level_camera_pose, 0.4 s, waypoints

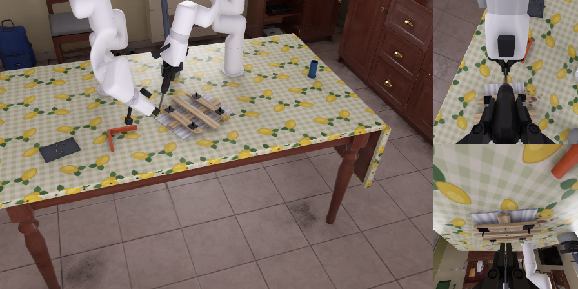R -237 1068 1459, 50 75 44, -63 -4 78, 2. L -171 914 1508, -28 94 -20, -65 -3 76, 31. Camera 1961, 2 65 76, 100 -3 0
R441767615550575544437496578002 L457729627472594480435497576031

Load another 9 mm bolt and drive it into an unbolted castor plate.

R441766615550575544437497578000 L457729627472594480435496576000
